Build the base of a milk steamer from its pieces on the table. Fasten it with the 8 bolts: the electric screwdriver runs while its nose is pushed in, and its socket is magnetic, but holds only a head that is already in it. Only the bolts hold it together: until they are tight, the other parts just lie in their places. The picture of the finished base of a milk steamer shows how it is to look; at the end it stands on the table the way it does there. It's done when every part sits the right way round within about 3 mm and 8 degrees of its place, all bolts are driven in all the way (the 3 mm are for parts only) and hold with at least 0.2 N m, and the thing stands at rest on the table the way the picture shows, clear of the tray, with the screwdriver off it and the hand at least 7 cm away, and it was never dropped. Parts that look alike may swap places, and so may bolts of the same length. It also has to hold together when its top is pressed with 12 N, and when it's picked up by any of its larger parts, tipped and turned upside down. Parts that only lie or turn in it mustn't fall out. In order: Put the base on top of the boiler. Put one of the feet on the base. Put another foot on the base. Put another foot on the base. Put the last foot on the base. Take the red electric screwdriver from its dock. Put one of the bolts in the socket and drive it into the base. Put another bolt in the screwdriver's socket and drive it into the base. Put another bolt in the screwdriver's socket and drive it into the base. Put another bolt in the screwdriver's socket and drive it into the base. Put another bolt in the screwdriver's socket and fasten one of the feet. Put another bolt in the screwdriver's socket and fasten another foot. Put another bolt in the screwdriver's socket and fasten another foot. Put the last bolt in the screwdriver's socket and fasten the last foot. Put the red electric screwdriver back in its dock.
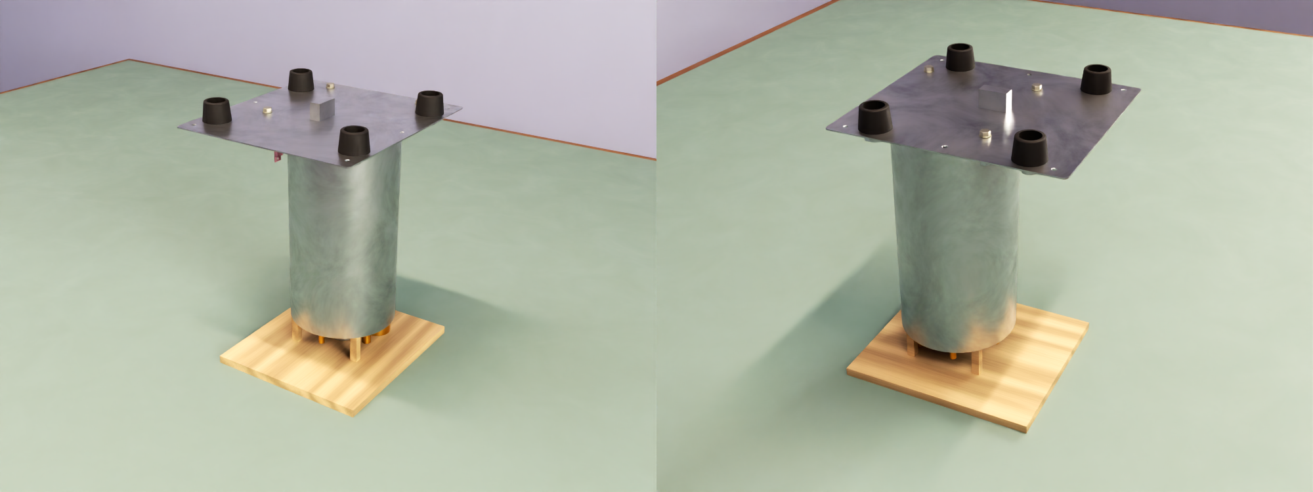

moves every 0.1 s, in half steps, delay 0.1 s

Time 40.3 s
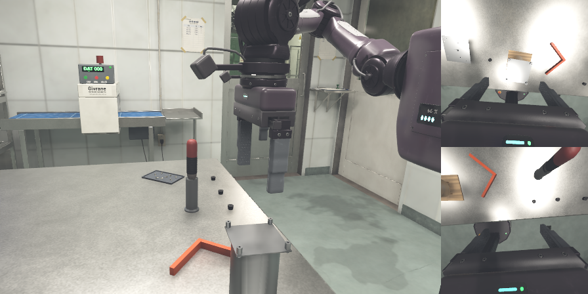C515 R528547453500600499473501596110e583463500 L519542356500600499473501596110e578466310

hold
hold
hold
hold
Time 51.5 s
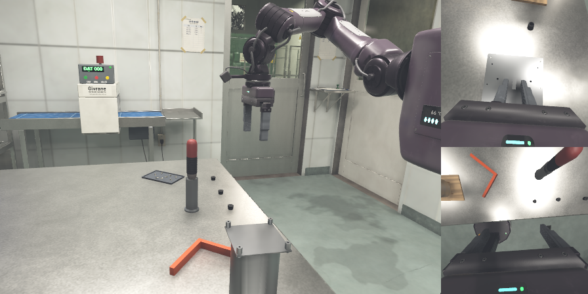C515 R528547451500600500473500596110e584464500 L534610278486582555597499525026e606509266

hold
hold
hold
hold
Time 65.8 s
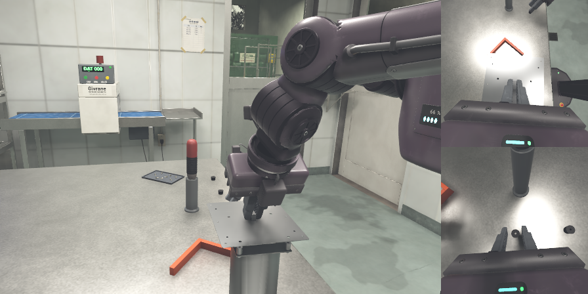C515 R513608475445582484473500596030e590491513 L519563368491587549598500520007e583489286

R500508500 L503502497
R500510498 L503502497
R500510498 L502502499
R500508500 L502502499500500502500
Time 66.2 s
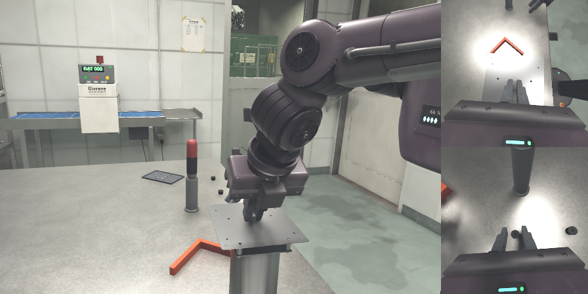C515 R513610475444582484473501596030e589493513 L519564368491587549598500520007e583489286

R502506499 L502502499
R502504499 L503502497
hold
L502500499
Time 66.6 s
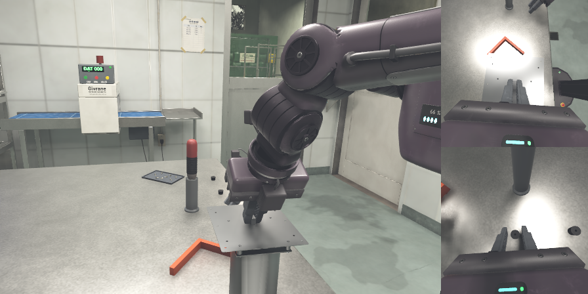C515 R513612475444582484473501596030e589494513 L519565368490587548598500520007e583490286

hold
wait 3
Le493548496
hold
R502498499502500500500
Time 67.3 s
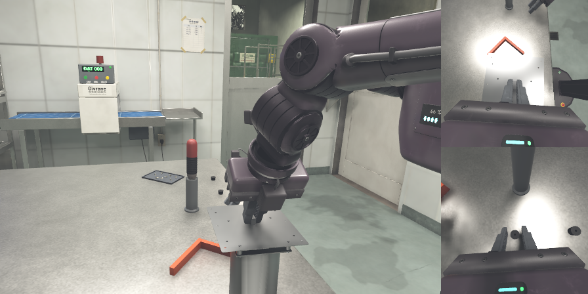C515 R513612475444582484473501596030e589494513 L519565368490587548598501519007e582494285

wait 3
L503500497500500500519
hold
hold
L502500499
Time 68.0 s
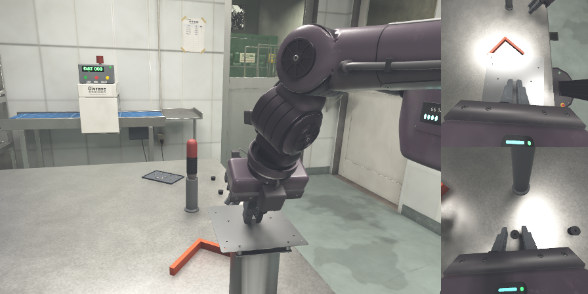C515 R513612475444582484473500596030e589494513 L519565368490587549598500519007e582496285

hold
hold
hold
hold
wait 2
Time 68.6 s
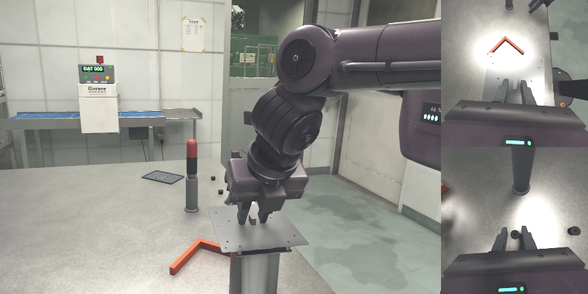C515 R513612475444582484473500596030e589494513 L519565368490587549598500520026e582496285

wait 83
R502498499500500500470
hold
hold
hold
hold
hold
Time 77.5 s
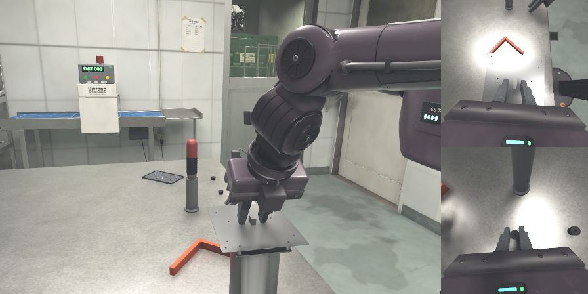C515 R513612475444582484473500596018e589494513 L519565368490587549598500520026e582496285

R502494500 L502496499
R502488500 L502490499
R503474497498500501500 L502480499
R502458490496500501500 L502468500
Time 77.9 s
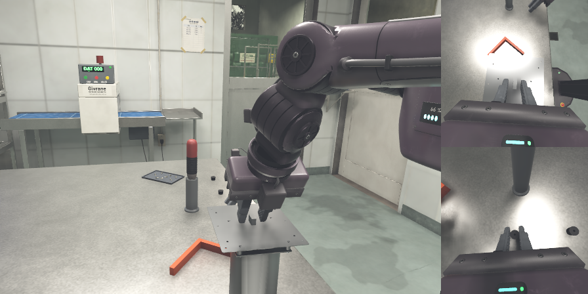C515 R513611475444582484473500596018e589494513 L519564368490587548598500520026e582496285

R502444476487500503500 L501462506503502503503
R498432456474498504500 L498462518508506508500
R496424441462498505500 L490466533513510514500
R495420429453498507500 L483472545518512519500
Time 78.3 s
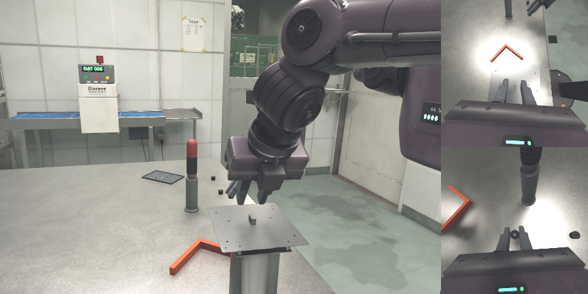C515 R512598468443577472472513595018e591485512 L518556371488584552599504517026e583494285

R494416424449498506500 L481476553521514522500
R492412424449498506500 L480476557523516524500
R492410424449498508500 L480476557523516524500e492520506
R494412424449498508500 L483476553523514522500
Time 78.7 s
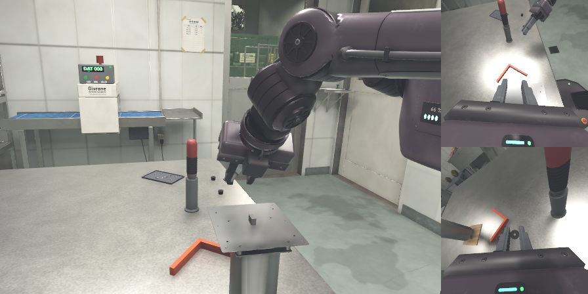C515 R510579452440559446470546583018e595480512 L513551383482572567598518507029e582498285

R496410425449498508500 L485478554523514522500
R496408425449498508500 L485478554523516524500
R495410427449498508500 L487480554521514522500
R497412429449498508500 L490482555517510516500
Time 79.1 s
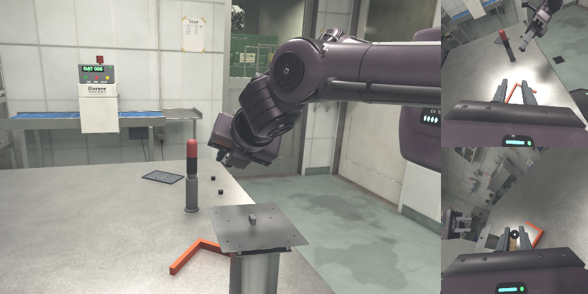C515 R509560436439531427466573560018e597482513 L509547395479557580594534500029e580503287

R498414432451498508500 L496484550512506511500
R500422434455498507500 L503486540507504506500
R501438438464498505500 L504488526503502503500
R499462446477500503500 L505492514
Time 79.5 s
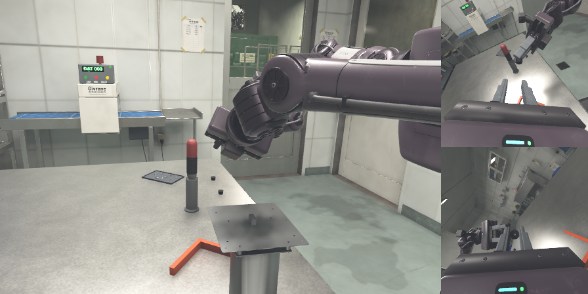C515 R508542422439500421461587530018e594491514 L507544406480549585591540498029e577506292

R498482458489500501500
R500494475496500501500
R503500488
R503500495
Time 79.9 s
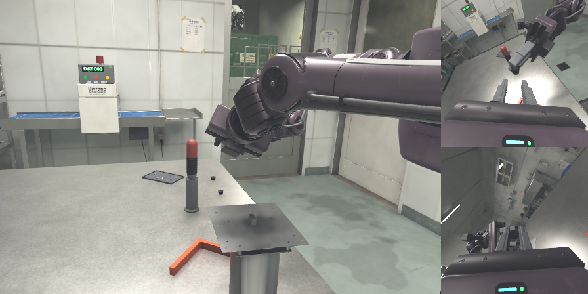C515 R507539414439493421460589522018e590498514 L508543407480549585591541499029e576506293

hold
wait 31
L502498500
L503496505e496492507
L505494512
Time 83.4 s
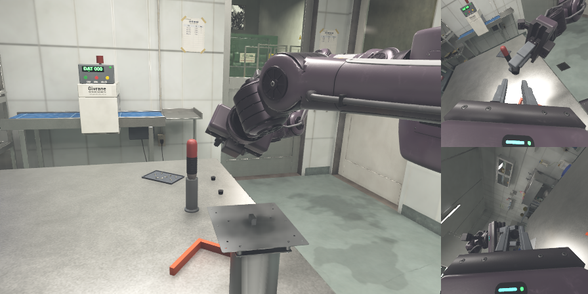C515 R507539414439493421460589523018e590498514 L508543407480549585591541499029e576506293

L506492518
L507494522
L506492516
L504494509
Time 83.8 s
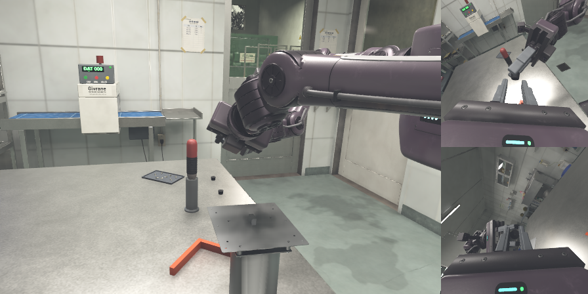C515 R507539414439493421461589523018e590498514 L508542411480549585591541499029e575505296

R502498499 L503496503
L504498501
L502498499498500501471
L502498499
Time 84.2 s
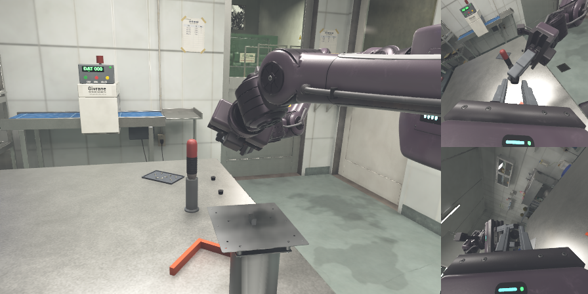C515 R507539414439493421460589523018e590498514 L508542412480549585591541499029e574505296

L502498499500500500500
hold
hold
hold
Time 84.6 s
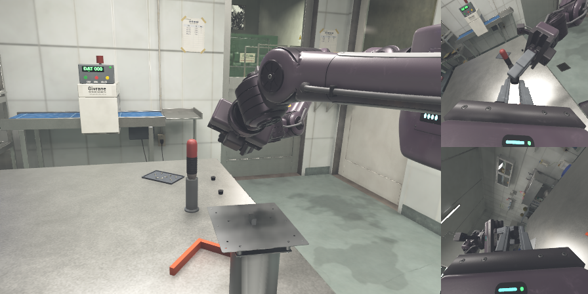C515 R507539414439493421461589523018e590498514 L508542412480550584591541498018e574505297

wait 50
R504498499500500502514
R504498499500500502512
hold
R502498499
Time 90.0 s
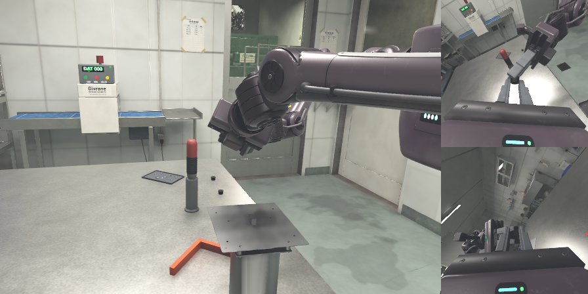C515 R507539414439493421460589523018e589498514 L508542412479550584591541498017e574505297

hold
hold
hold
R505496505 L503500495
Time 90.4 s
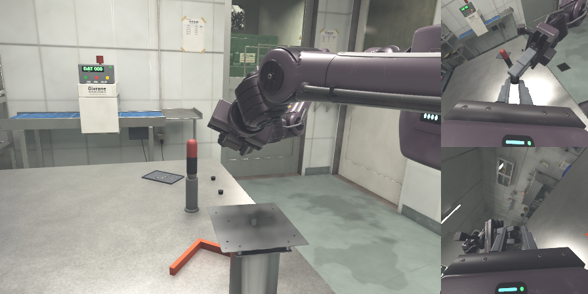C515 R507539414439493421460589522030e589498514 L508542412480550584591541498017e574505297

R506494516502500500500 L503500488
R506498534504500501500 L502502476495502505500
R506508549508498500500 L503506464487506511500
R506524561518498502500 L503510453475512519500
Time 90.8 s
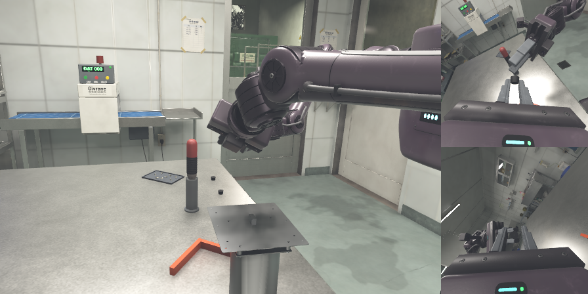C515 R508539420439494421460588524030e591495514 L508542409479551583590543496017e575504295

R501538570526498504500 L503514447465518524500
R500550574530496505500 L503516445458520529500
R502556575534496504500 L502516443455522530500
R504558575536496505500 L502514441455522530500
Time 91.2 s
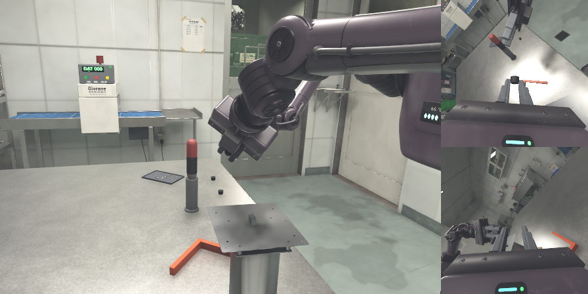C515 R508548435441508420456581540030e595487514 L508546397478568570578555471017e576494294

R504556575535496507500 L503514439455522530500
R502554577536496505500 L501514436455522532500e510442511
R499554580536496505500 L501512438455522532500
R497558580534496504500 L500510440455520532500
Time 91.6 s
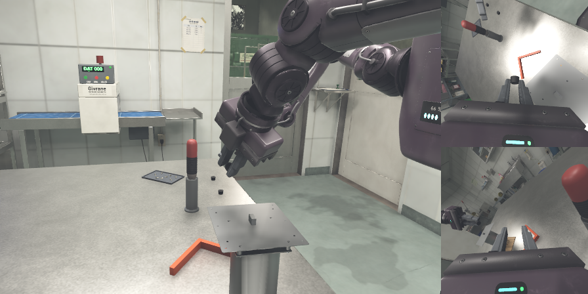C515 R508561453443528423452565559030e596482513 L508549384470582548557556440017e579482294

R497560578534496504500 L500512440455520530500
R497558578536496505500 L500510440455522530500
R500558576536496505500 L500508440455522532500
R502558577536496505500 L500506440457522533500e514466510
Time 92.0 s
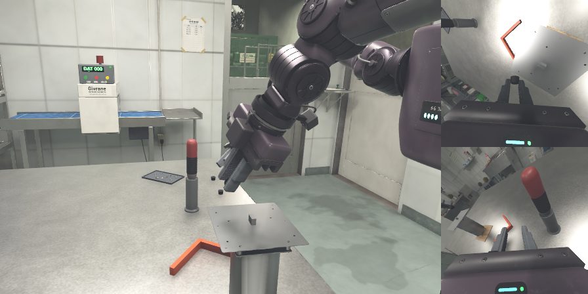C515 R507575470444545430448546572030e595482512 L507552371456586525533542415017e582472296

R499556578535496507500 L500506440457520531500
R499554578535496507500 L500506442457520531500
R501554579536496505500 L497508446457520531500
R501556579534498504500 L499514454465518526500
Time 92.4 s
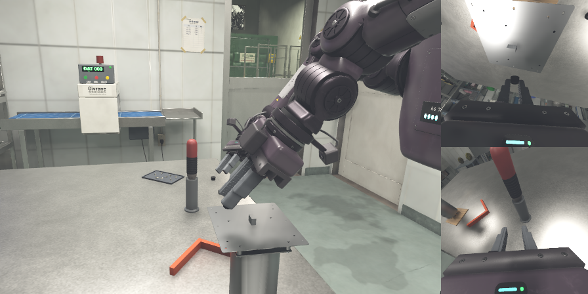C515 R506587488444560442443523579030e592484512 L507553359438578506510516402017e585466297

R498556576534498504500 L500524465475514519500
R499556562528498503500 L501530478485506511500
R502552544520498503500 L502530490495502505500
R502544525512500503500 L503522497
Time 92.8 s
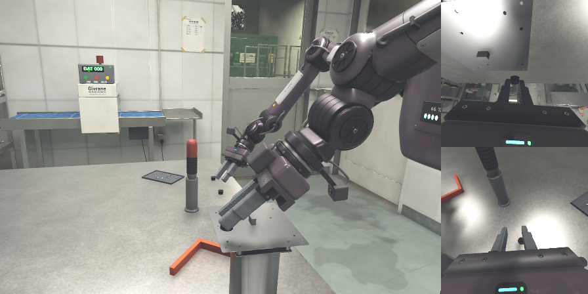C515 R506600503443569456441504581030e590489513 L506559352429571499501500400017e585466297

R501534511506500501500 L502510499
R504522501
R502508499 L502500499
R502500499
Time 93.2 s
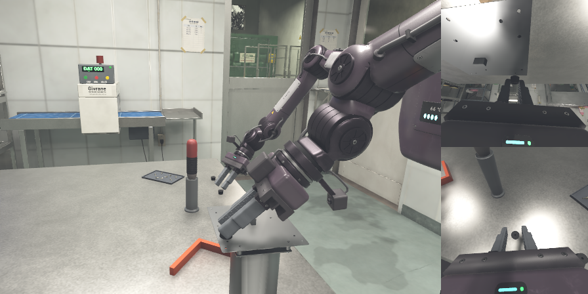C515 R505607505443570458441500581030e588496513 L506561352429571499501500400017e583468297

hold
hold
R502498499
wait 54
R502500499 L504500499
R500504500
R500508500 L504502499
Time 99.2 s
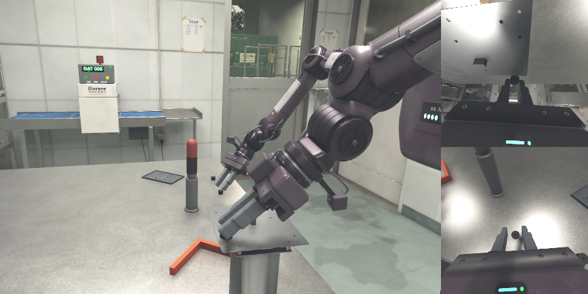C515 R505608505443571458441500581030e588496513 L506561352429571499501500400017e583468297

R502508499500502500500 L504504499
R502510499 L504504499
R502510499 L504504499
R502506499
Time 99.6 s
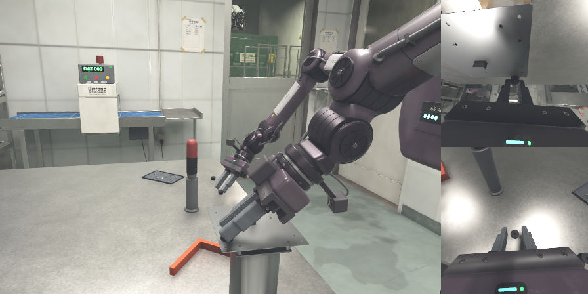C515 R505611505443571459442500581030e588498514 L507563352429571499501500400017e583468297

R502504499 L502502499
hold
L503500497
hold
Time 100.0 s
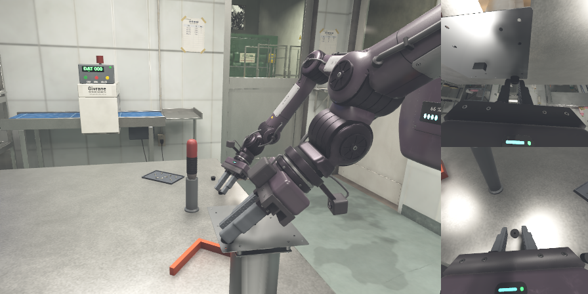C515 R505612505443571459442500581030e588500514 L507563352429571499501500400017e583469297

L502500499
hold
hold
Le494552466
hold
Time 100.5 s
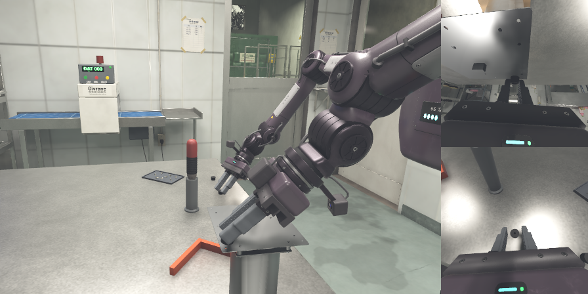C515 R505612505443571459442500581030e588500514 L507563352429570499501500400017e583469297

hold
hold
hold
hold
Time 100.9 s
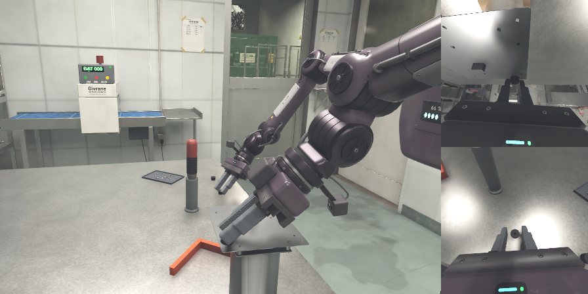C515 R505612505442571459442500581030e588500514 L507564352429571499501500400017e582475293

hold
hold
hold
hold
hold
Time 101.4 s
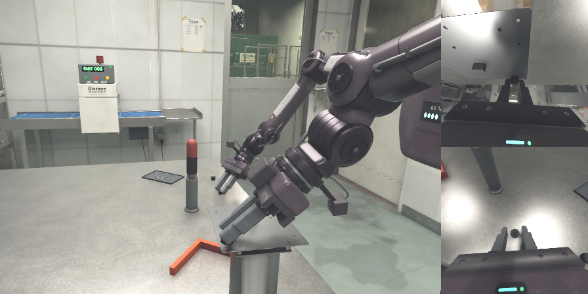C515 R505612505443571459442500581030e588500514 L507564352429571499501500400017e582475293

hold
L502498499
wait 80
R502498499500500500470 L502498499498500500515
L502498499498500500512
hold
hold
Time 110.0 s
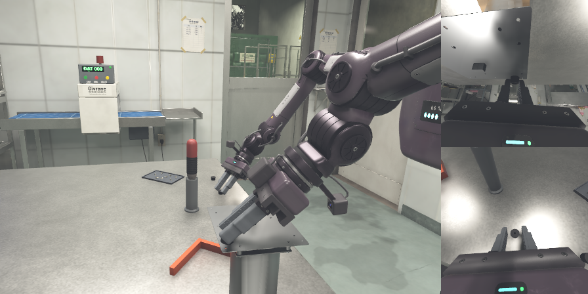C515 R505612505443571459442500581030e588500514 L507563352429571499501499400017e582475293

hold
hold
hold
R502490500 L504492499
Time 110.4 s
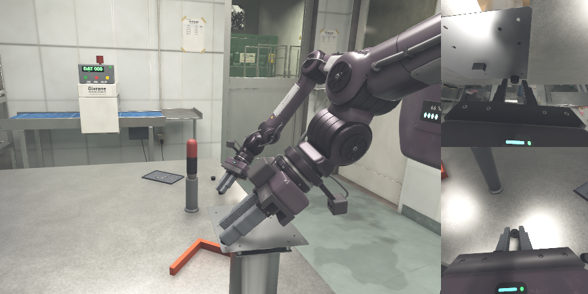C515 R505612505443571459442500581018e588500514 L507563352429571499501499400029e582475293

R502482499 L504482499
R502466492498500500500 L504468501501502502500
R502452482494500499500 L502460507501506502500
R502444466487500495500 L502460527501518506500
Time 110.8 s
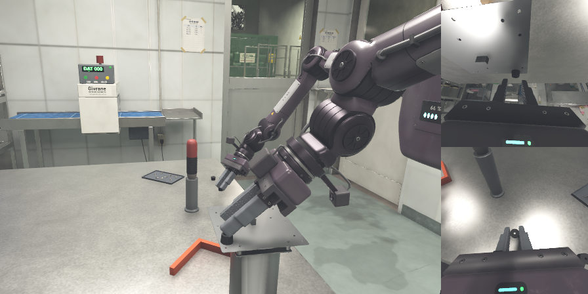C515 R505607504443570458442501581018e588496513 L507559353429570500500499400029e583473292

R502440449480500491500 L503462548499532512500
R502438435472500489500 L503464571500544518500
R502438426468500488500 L508470586501554521500e512504486
R504436425466500487500 L511472589501558521500
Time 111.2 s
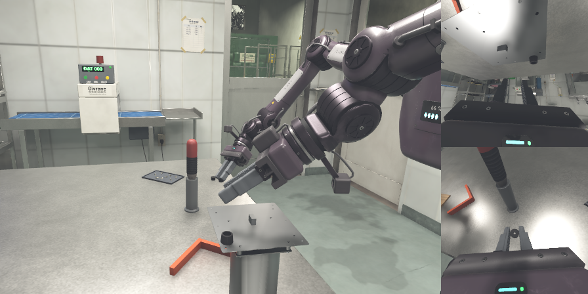C515 R505594492447566446443519580018e590488513 L507551365425563519473498404029e586472290

R503432422464500487500 L513472588501558523500
R501430422464500487500 L515470588503560523500
R501432422466500489500 L516472586503560523500e489512503
R503434422466500489500 L516470586503558523500
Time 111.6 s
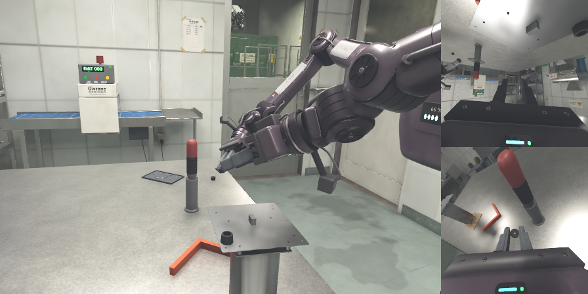C515 R505581478453556432446542573018e593484513 L509546383429552548440491421029e587474287

R504436425466500487500 L516470586501558523500
R504436427466500487500 L513474581502552519500
R504432425466500487500 L509476572501540515500
R503430422466500487500 L503484556500524510500
